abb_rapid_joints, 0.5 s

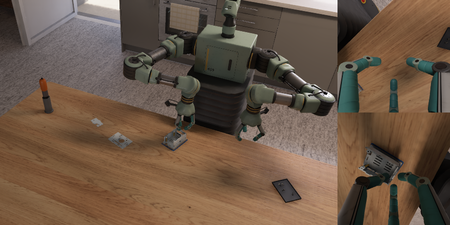R joints 89 26 -99 128 -136 107 88, 381 -85 69, 11 -6 -99, -94 31 -13, 23, tips 0 -20 146, 17 10 147, -17 10 146. L joints 87 52 -80 126 -128 119 117, 396 232 139, 0 0 -100, 11 99 0, 62, tips 0 39 141, 34 -19 141, -34 -19 141. Torso joints 285. Base. Camera 1614 310 1158, -74 -28 -61, -39 92 4
T_ROB_R: MoveAbsJ [89.4,25.7,-98.9,128.0,-135.7,106.7,87.9], vmax, fine, tool0;
T_ROB_R: g_MoveTo 23.2;
T_ROB_R: Set_thumb [0.0,-19.9,146.3];
T_ROB_R: Set_index [16.5,9.6,146.7];
T_ROB_R: Set_middle [-17.3,9.8,146.2];
T_ROB_L: MoveAbsJ [87.2,52.4,-80.4,126.2,-127.8,119.5,116.7], vmax, fine, tool0;
T_ROB_L: g_MoveTo 62.0;
T_ROB_L: Set_thumb [0.0,39.1,141.0];
T_ROB_L: Set_index [33.8,-19.4,140.6];
T_ROB_L: Set_middle [-33.9,-19.3,140.9];
Set_torso [284.8];
Set_base [0.0,0.0,0.0];

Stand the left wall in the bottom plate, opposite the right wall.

T_ROB_R: MoveAbsJ [94.6,24.2,-98.4,131.1,-136.5,110.7,90.0], vmax, fine, tool0;
T_ROB_R: g_MoveTo 23.9;
T_ROB_R: Set_thumb [0.0,-20.1,146.3];
T_ROB_R: Set_index [16.8,9.6,146.7];
T_ROB_R: Set_middle [-17.7,9.8,146.2];
T_ROB_L: g_MoveTo 62.2;
T_ROB_L: Set_thumb [0.0,39.5,141.0];
T_ROB_L: Set_index [34.0,-19.3,140.7];
T_ROB_L: Set_middle [-34.3,-19.5,141.1];
Set_base [-0.1,-0.1,0.0];
